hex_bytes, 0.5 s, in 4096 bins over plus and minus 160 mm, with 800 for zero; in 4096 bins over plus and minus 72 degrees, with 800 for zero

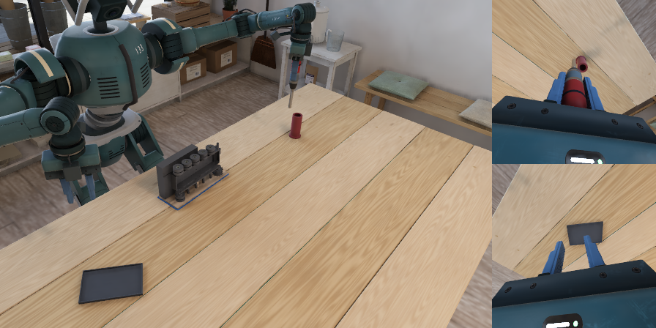R -351 622 695, 0 100 0, 95 0 32, 36. L 194 577 1311, -3 100 0, 20 1 98, 31. Base. Camera 850, 3 60 80, 100 -4 0

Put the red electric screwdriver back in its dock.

800800800800800800ABF6B29BEAF88037FF7BFFFF800800800
